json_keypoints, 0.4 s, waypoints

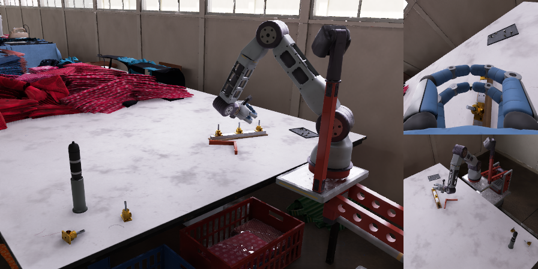R 808 -77 133, 14 -93 -34, -85 6 -52, 0, tips 18 -8 130, 18 7 130, -18 10 131, -18 -10 131. Base. Camera -363 1299 635, 70 -63 -33, -66 -75 2
{"arm": {"points": [790.7, 34.7, 173.8, 816.2, -77.6, 138.6, 799.2, -76.5, 128.2], "thumb": [18.1, -7.7, 130.1], "index": [18.4, 6.6, 129.5], "middle": [-18.4, 9.9, 131.4], "ring": [-18.4, -9.7, 131.4]}, "base": [0.0, 0.0, 0.000]}

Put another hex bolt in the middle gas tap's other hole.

{"arm": {"points": [824.5, 71.3, 165.5, 852.0, -42.3, 136.4, 832.1, -44.6, 133.5], "thumb": [18.1, -7.2, 129.2], "index": [18.4, 6.1, 128.9], "middle": [-18.4, 5.8, 129.4], "ring": [-18.4, -5.5, 129.1]}, "base": [0.0, 0.1, 0.000]}
